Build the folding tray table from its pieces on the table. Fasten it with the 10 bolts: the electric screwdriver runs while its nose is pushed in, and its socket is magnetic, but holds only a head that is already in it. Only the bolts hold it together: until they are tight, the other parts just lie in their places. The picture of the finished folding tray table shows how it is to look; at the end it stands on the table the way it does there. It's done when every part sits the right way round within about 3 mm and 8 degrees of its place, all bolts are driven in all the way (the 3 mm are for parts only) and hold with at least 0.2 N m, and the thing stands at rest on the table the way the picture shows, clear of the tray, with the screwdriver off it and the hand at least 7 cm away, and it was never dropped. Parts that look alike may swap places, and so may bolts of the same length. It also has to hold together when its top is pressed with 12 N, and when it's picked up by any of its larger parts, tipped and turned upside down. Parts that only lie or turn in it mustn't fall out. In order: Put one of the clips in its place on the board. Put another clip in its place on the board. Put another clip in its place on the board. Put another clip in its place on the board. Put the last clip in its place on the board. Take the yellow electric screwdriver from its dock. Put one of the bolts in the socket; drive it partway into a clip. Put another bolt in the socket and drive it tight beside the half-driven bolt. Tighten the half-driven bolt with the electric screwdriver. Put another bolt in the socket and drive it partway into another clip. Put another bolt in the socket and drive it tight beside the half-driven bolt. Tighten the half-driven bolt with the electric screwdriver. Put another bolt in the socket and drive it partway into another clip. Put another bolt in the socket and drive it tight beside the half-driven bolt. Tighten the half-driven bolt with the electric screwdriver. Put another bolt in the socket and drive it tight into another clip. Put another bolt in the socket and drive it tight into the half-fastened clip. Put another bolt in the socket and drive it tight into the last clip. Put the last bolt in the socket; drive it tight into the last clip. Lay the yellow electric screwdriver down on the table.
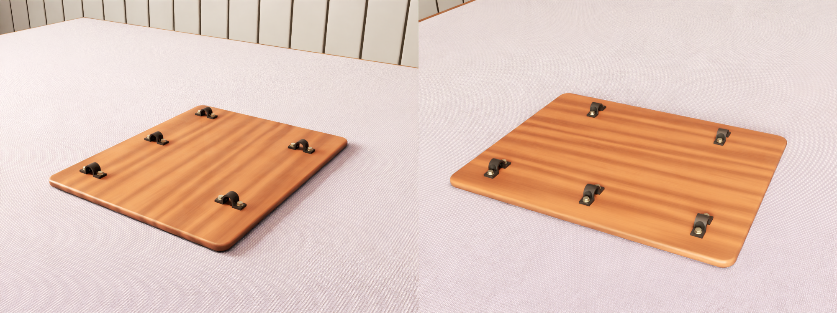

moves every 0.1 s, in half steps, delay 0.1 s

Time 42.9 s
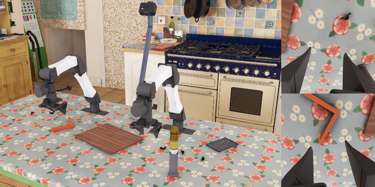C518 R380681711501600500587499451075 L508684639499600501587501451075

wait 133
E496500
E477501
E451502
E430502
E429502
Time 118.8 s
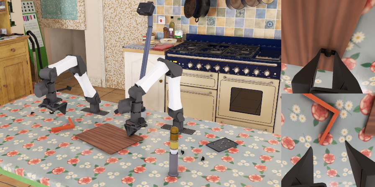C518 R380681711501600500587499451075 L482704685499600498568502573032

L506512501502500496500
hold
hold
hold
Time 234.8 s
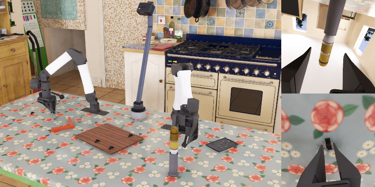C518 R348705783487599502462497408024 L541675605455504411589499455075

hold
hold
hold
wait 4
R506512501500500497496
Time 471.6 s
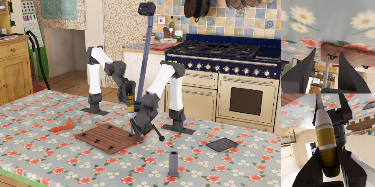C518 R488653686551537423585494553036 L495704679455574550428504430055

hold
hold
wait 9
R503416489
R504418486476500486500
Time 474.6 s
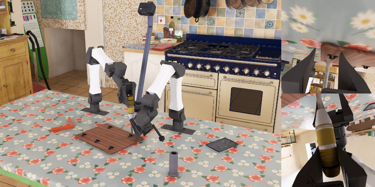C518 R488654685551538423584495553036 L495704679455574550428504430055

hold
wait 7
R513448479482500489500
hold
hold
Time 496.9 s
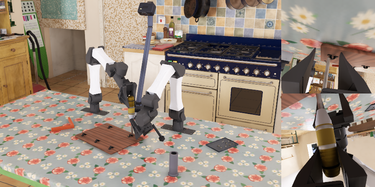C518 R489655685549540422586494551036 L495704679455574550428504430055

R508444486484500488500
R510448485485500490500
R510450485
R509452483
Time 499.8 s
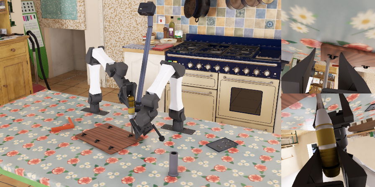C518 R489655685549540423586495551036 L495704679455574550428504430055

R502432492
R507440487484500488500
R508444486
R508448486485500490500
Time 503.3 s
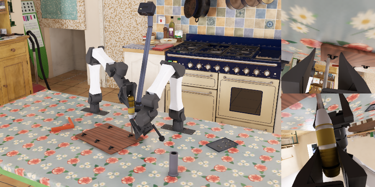C518 R489655685549540423586494551036 L495704679455574550428504430055

R506446490
R505448488485500490500
R506452485
R508454486
R508456486488500491500
R510460485
R509462483
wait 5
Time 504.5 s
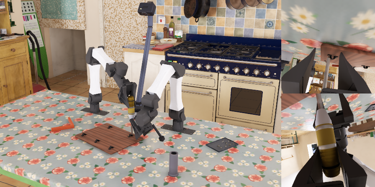C518 R489655685549540423586494551036 L495704679455574550428504430055

hold
hold
hold
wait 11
R508456489
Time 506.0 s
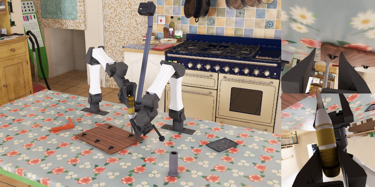C518 R489655685549540423586494551036 L495704679455574550428504430055

R507448492487500489500
R503440494484502488500
R501436497
R501440493
R502448487485500490500
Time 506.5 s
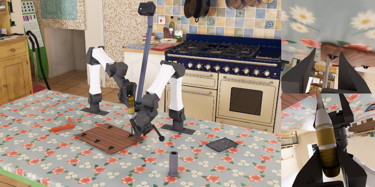C518 R489655685549540423586494551036 L495704679455574550428504430055

R507452487485500490500
R508454486
R508456486486500492500
R507458484
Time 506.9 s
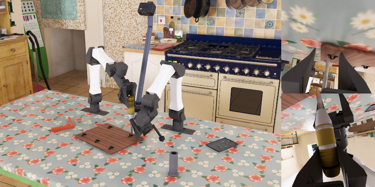C518 R489655685549541423586494551036 L495704679455574550428504430055

R506462483488500491500
R506464483
hold
hold
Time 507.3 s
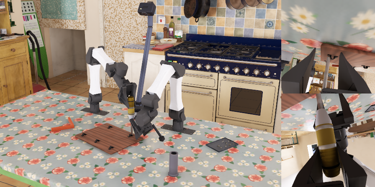C518 R489656685549541423586494551036 L495704679455574550428504430055

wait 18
R508456486
R507434492481500487500
R502416495478500485500
R498418497480502486500
R500426500483500487500
hold
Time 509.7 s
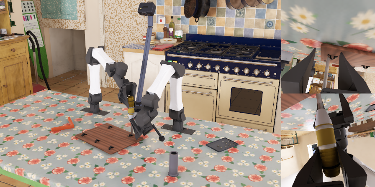C518 R489655685549541423586494551036 L495704679455574550428504430055

R506428494
R508440489483500487500
R507446484484500488500
R510450485
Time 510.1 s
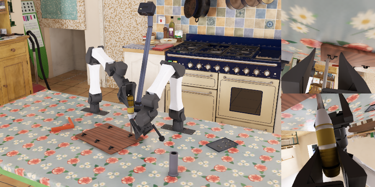C518 R488655686549541423586494551036 L495704679455574550428504430055

R512452484485500490500
R512454484
R510456481
R513456481485500490500
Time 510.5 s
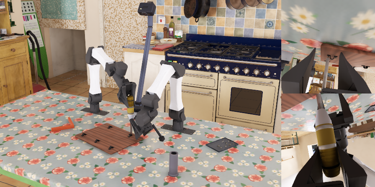C518 R488655686549542423586494551036 L495704679455574550428504430055

R514460480
R511462478
R514464480488500491500
R513460481
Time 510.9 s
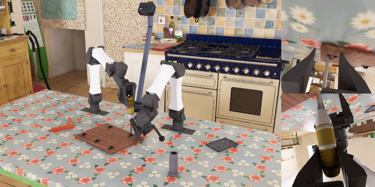C518 R488656685549542423586494551036 L495704679455574550428504430055

hold
hold
hold
hold
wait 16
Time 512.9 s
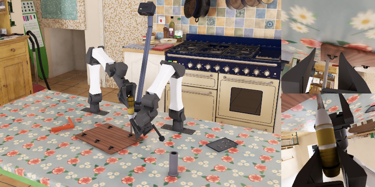C518 R488656685549542423586494551036 L495704679455574550428504430055

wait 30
R511458482
R507434484481500487500
R507410487474500482500
R506404490
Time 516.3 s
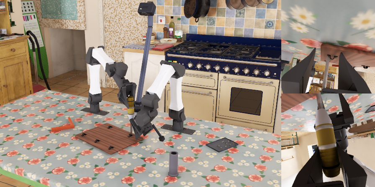C518 R488655685549542423586494551036 L495704679455574550428504430055

R508406489475502480500
hold
hold
R508418486477500483500
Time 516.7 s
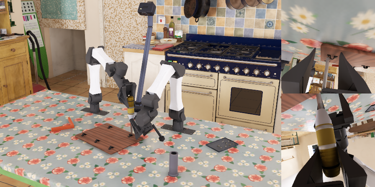C518 R488655685548541423586494551036 L495704679455574550428504430055

R509428483479500484500
R511432482480500486500
R513436481
R512438480
R512442480481500487500
R514446480
R516448479
R512450477
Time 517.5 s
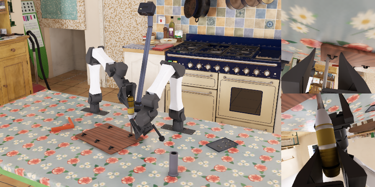C518 R489656685549542423586494551036 L495704679455574550428504430055

R512452477484500488500
hold
hold
hold
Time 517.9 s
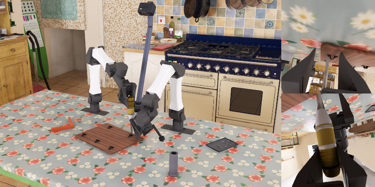C518 R488656685549542423586494551036 L495704679455574550428504430055

hold
hold
hold
hold
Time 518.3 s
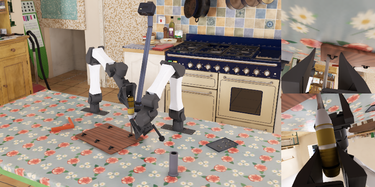C518 R488656685549542423586494551036 L495704679455574550428504430055

hold
hold
hold
hold
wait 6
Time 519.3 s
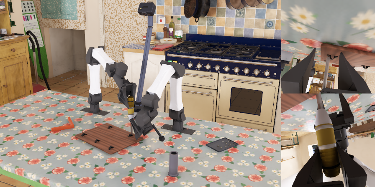C518 R488656685549542423586494551036 L495704679455574550428504430055

hold
hold
hold
hold
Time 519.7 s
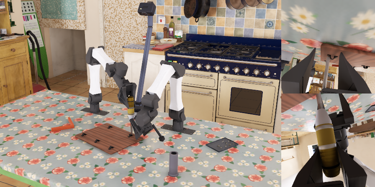C518 R488656685549542423586494551036 L495704679455574550428504430055

hold
hold
R511462482486500492500
R506480490493500495500
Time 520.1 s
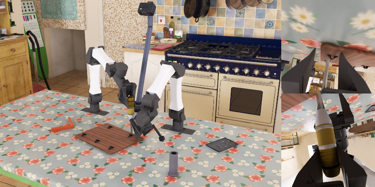C518 R489656685549542423586494551036 L495704679455574550428504430055

R497510499501500502500
R491548512513500511500
R479584523524500518500
R470618536535500526500
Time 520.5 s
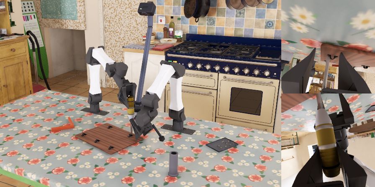C518 R489656685549542424586493551036 L495704679455574550428504430055

R465640547543500531500
R461652552546500536500
R455654555548500537500
R453654554
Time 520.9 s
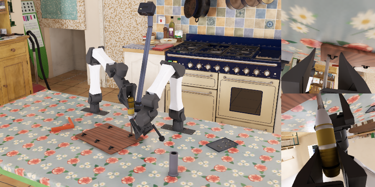C518 R489658685549543424586493551036 L495704679455574550428504430055

hold
hold
hold
R454654556
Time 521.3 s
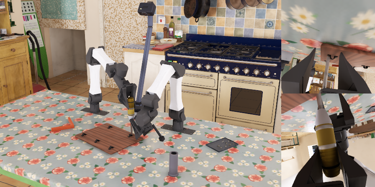C518 R489658685549543424586493551036 L495704679455574550428504430055

hold
hold
hold
hold
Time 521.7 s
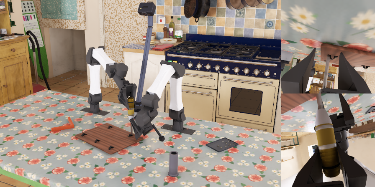C518 R489658685549543424586493551036 L495704679455574550428504430055

hold
R455654555
hold
hold
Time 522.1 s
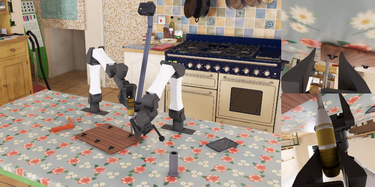C518 R489658685549543424586493551036 L495704679455574550428504430055

hold
R455652558
hold
R451654555
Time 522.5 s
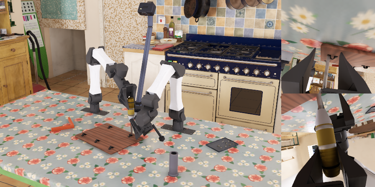C518 R489658685549543424586493551036 L495704679455574550428504430055

hold
hold
hold
R455654558
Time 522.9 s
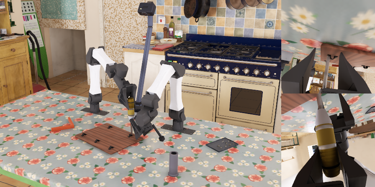C518 R489659685549543424586493551036 L495704679455574550428504430055

hold
hold
hold
hold
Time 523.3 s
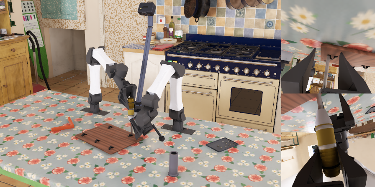C518 R489659685549543424586493551036 L495704679455574550428504430055

hold
R454654556
hold
hold
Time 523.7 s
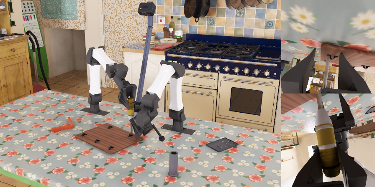C518 R489659685549543424586493551036 L495704679455574550428504430055

hold
hold
hold
hold
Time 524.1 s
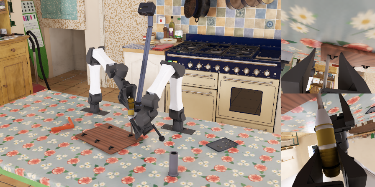C518 R489659685549543424585493551036 L495704679455574550428504430055

hold
hold
hold
hold
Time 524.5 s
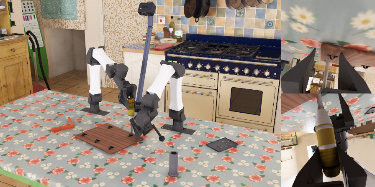C518 R489659685549543425585493552036 L495704679455574550428504430055

hold
R459638549541502532500
R472598527529502523500
R485550506513504511500
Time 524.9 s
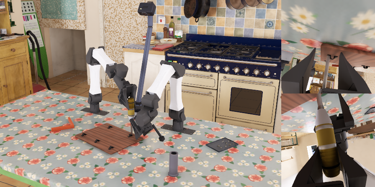C518 R489659685550543425585494552036 L495704679455574550428504430055

R498498492498502501500
R505456481485502490500
R513430474478502485500
R518400471472502479500
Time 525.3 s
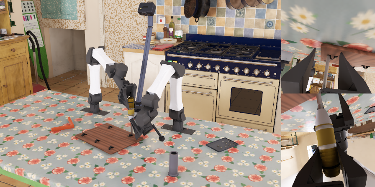C518 R489657685549542424585494552036 L495704679455574550428504430055

R520360470464502472500
R518334471459502468500
R510326474458502471500
R502330476459504472500
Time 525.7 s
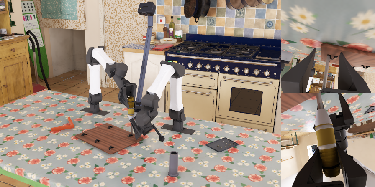C518 R489654684549541423585495552036 L495704679455574550428504430055

R491368480465504478500
R479412480472506486500
R477440476476506490500
R481452479479506491500
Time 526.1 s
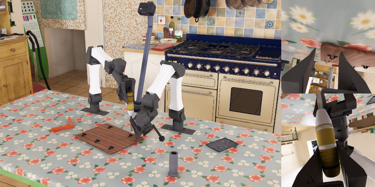C518 R486649682548536420586496550036 L495704679455574550428504430055

R490448483
hold
R502428483
hold
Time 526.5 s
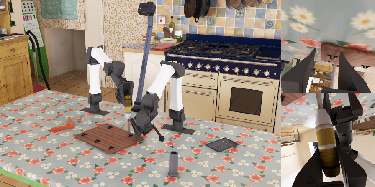C518 R484652682547538420587497549036 L495704679455574550428504430055

hold
hold
hold
hold
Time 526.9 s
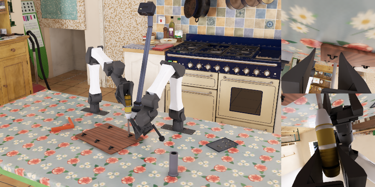C518 R484652682546538420587497549036 L495704679455574550428504430055

hold
hold
hold
hold
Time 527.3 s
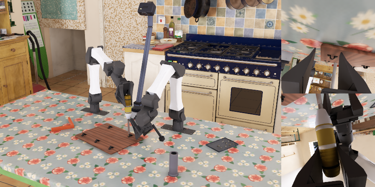C518 R484652682546538420587497549036 L495704679455574550428504430055

hold
hold
hold
hold
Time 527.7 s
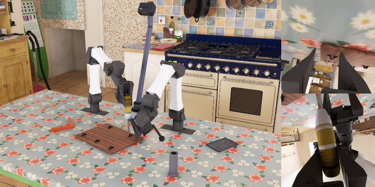C518 R484652682546538420587497549036 L495704679455574550428504430055

hold
hold
hold
hold
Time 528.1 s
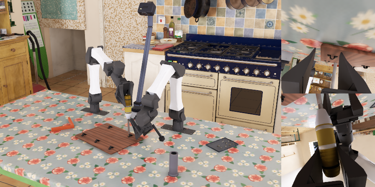C518 R484652682546538420587497549036 L495704679455574550428504430055

hold
R505426484
R506430485476502486500
R506434485479502487500
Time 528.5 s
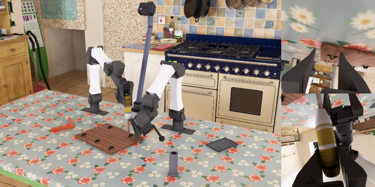C518 R484652682546538420587497549036 L495704679455574550428504430055

R504434486480502486500
R507436484
R511438482
R508440477480500488500
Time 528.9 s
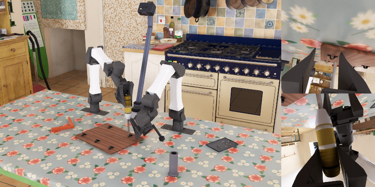C518 R484653682546538420587496549036 L495704679455574550428504430055

R511444478
R513446479482500489500
R512446477
R510444476
